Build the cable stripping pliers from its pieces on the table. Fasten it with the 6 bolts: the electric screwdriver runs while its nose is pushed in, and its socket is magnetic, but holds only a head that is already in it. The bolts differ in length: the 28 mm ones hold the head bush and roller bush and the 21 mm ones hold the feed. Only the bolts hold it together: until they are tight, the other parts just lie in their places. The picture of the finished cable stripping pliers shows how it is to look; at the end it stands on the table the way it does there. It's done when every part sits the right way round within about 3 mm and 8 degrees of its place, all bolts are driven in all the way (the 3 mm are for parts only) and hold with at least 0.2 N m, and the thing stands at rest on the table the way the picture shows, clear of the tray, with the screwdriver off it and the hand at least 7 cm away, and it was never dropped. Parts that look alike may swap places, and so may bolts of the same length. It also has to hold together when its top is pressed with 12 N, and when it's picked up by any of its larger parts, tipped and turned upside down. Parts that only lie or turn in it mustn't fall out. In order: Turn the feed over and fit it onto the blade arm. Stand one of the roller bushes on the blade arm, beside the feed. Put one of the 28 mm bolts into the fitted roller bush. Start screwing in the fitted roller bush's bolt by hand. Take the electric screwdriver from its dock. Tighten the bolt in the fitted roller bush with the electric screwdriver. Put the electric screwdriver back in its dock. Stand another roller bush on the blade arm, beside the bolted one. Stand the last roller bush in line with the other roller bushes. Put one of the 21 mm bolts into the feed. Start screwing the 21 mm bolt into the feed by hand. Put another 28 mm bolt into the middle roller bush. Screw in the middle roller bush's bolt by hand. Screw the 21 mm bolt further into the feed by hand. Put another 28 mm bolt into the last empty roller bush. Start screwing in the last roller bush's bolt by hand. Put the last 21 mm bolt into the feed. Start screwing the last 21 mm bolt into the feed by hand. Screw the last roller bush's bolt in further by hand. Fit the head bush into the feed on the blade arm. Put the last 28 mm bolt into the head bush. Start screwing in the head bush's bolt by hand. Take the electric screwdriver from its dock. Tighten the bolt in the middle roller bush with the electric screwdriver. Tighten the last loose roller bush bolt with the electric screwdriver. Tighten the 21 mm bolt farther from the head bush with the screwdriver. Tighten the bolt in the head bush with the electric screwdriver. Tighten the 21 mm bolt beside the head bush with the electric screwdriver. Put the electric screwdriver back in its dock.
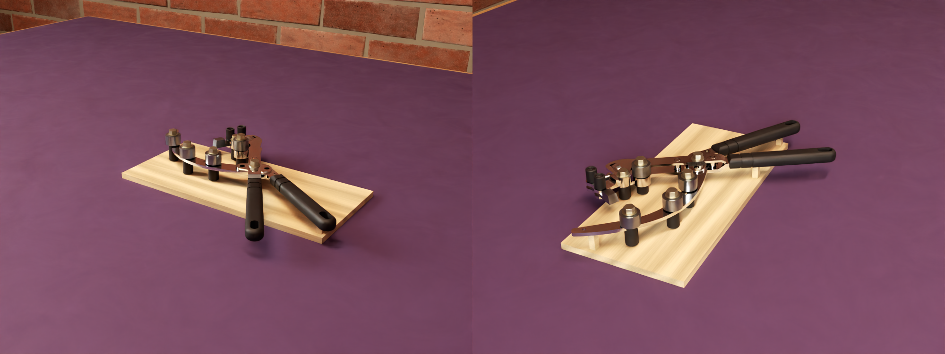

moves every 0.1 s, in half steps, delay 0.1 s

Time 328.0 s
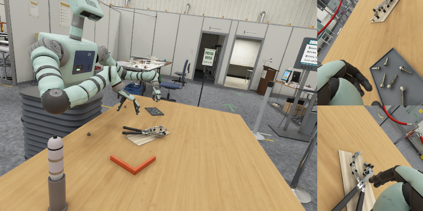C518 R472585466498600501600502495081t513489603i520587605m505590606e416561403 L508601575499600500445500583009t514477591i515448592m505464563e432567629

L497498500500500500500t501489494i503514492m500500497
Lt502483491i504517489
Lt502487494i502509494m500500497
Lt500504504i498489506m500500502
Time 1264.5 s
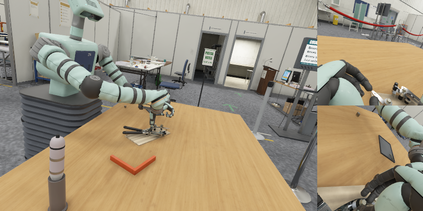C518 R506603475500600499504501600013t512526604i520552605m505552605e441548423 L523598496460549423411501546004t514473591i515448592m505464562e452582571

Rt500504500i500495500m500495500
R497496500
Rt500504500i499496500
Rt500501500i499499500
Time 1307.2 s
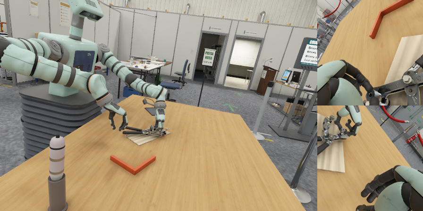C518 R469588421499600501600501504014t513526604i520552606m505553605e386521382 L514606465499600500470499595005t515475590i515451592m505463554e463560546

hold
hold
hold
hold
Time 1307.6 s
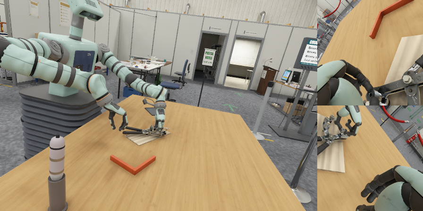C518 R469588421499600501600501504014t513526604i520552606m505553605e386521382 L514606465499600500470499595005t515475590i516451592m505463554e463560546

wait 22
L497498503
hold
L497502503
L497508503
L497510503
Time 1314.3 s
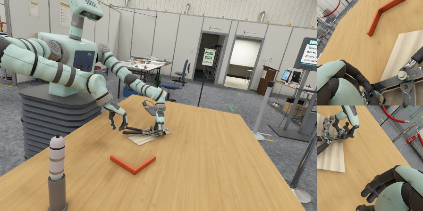C518 R469588421499600501600501504014t513526604i520552606m505553605e386521382 L514610465499600500470499595005t515475591i515451592m505463554e462561545

hold
hold
hold
hold
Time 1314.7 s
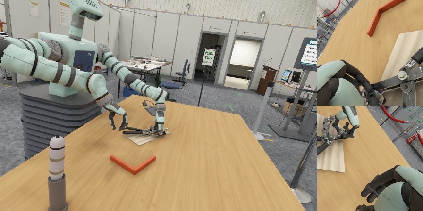C518 R469588421499600501600501504014t513526604i520552606m505553605e386521382 L514610465499600500470499595005t515475591i515452592m505463554e462561545

hold
hold
hold
hold
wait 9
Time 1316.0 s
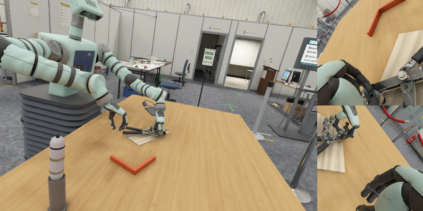C518 R469588421499600501600501504014t513526604i520552606m505553605e386521382 L514610465499600500470499595005t515475591i515452592m505463554e462561545

hold
hold
hold
hold
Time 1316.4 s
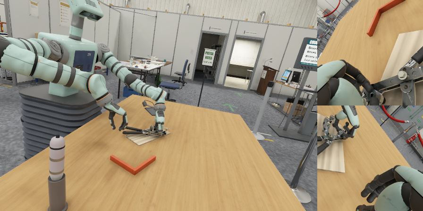C518 R469588421499600501600501504014t513526604i520552606m505553605e386521382 L514610465499600500470499595004t514474591i515452592m505463554e462561545

hold
hold
hold
hold
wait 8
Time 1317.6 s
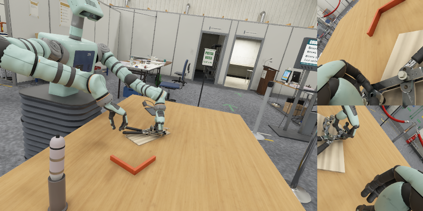C518 R469588421499600501600501504014t513526604i520552606m505553605e386521382 L514610465499600500470499595004t514474591i515452592m505463554e462561545

hold
hold
hold
hold
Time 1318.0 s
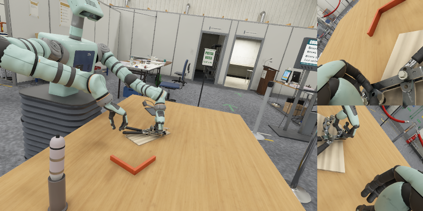C518 R469588421499600501600501504014t513526604i520552606m505553605e386521382 L514609465499600500470499595004t514474590i516453592m505463554e462561545

hold
hold
hold
hold
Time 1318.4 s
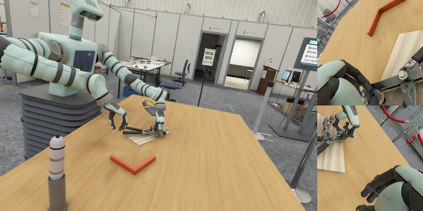C518 R469588421499600501600501504014t513526604i520552606m505553605e386521382 L514609465499600500470499595004t514474590i516453592m505463554e462561545

hold
hold
hold
hold
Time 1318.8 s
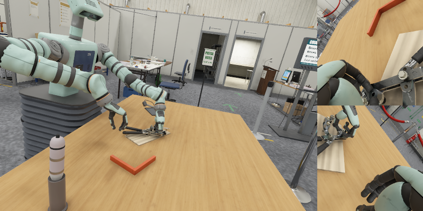C518 R469588421499600501600501504014t513526604i520552606m505553605e386521382 L514609465499600500470499595004t514474590i516453592m505463554e462561545

Lt501496499
Lt500499500i500501500
Lt500501500i500499500
hold
Lt500502500i500497500
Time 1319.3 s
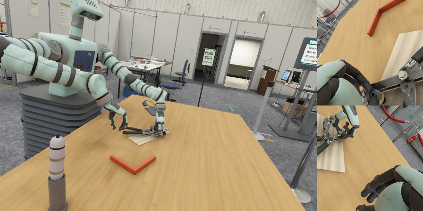C518 R469588421499600501600501504014t513526604i520552606m505553605e386521382 L514610465499600500470499595005t514475591i515452592m505463554e462561545

Lt500503500i500497500
Lt499505500i499493500m500500501
Lt500504500i499492500m500501504
Lt500501500m500501506
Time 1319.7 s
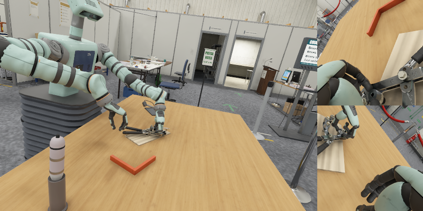C518 R469588421499600501600501504014t513526604i520552606m505553605e386521382 L514610465499600500470499595011t514479591i515447591m505463555e462561545

Lm500500505
Lm500500504
hold
Lm500500502
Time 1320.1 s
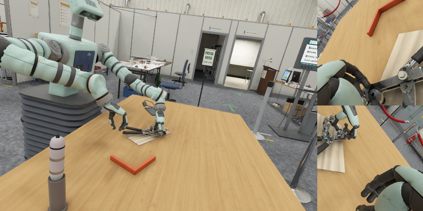C518 R469588421499600501600501504014t513526604i520552606m505553605e386521382 L514610465499600500470499595013t514479591i515442591m505464562e462561545

L497494503
L497490503
L500478503
L504466504
L512454508
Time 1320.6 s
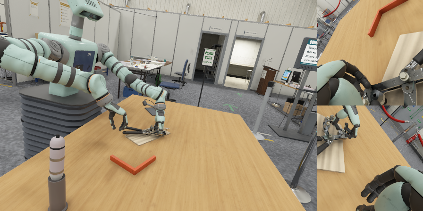C518 R469588421499600501600501504014t513526604i520552606m505553605e386521382 L514607465499600500470499595013t514479591i515442591m505464562e463560546

L516448509
L513458507
L507474504
L503486503
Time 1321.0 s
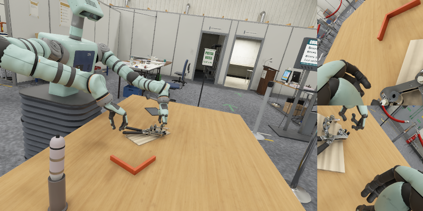C518 R469588421499600501600501504014t513526604i520552606m505553605e386521382 L518598466499600500470499595013t514479591i514442591m505464562e466556546

hold
hold
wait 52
R497496503499498501500t500497500i500503500m500503500 L497496506t501495500i500505500
R499496504 L497496509
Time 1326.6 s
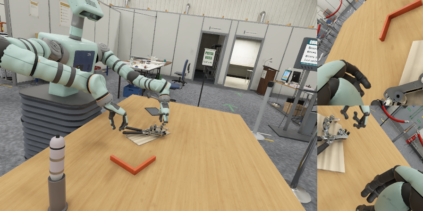C518 R469588421499600501600501504014t513526604i520552606m505553605e386521382 L518597466499600500470499595013t514479591i514442592m505464562e466556546

R499496513497494503500 L498496523500506500500
R499496524496486507500 L499498548500512500500i500503500
R501494537492480512500 L503498571500516500500t500499500
R503494547489474512500 L505498586500518500500t500502499i500502499
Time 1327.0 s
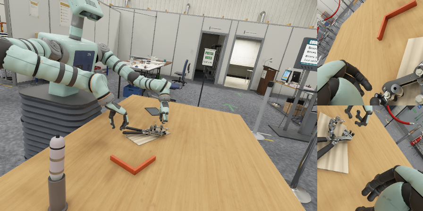C518 R469588424495600498599505512019t513523604i520555606m505556605e390523383 L518597473499600501475499597006t515474591i515448592m505464562e467559554

R502494548486470512500 L505498597499522501500t500495497i501508496m500500498
R499494548485470513500 L507500602499524501500t501488494i502512493m500500497
R499496551486470512500 L508500600499522501500t501487494i502512494
R499498551486470512500 L505498600501522501500t500503502i499494503m500500502
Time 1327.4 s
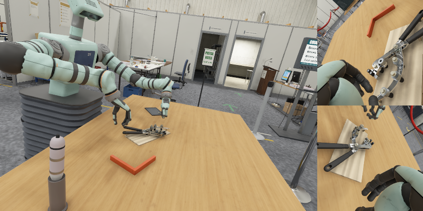C518 R469587434487598485593517532019t513523604i520555606m505556605e400526385 L520598494500600500491500600000t515467587i517457587m505464560e467563570

R499500551485470510500 L507498602501524501500m500500502
R501498552483470509500 L508500603501524501500
R501496552482470508500 L507502602501522501500m500500501
R499496551482470508500 L507500602499522501500
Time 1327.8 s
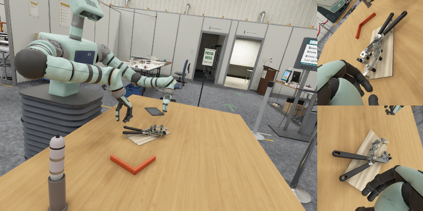C518 R470587445485594470582529550019t513523604i520555606m505556605e413528390 L522598516500600501509499600003t515472590i515449591m505464562e466563582

R498496550483470506500 L507500602499524501500
R498496550482470505500 L506504599501522501500
R498498550482470505500 L506510588501520501500
R498500550482470502500 L504518572501518501500
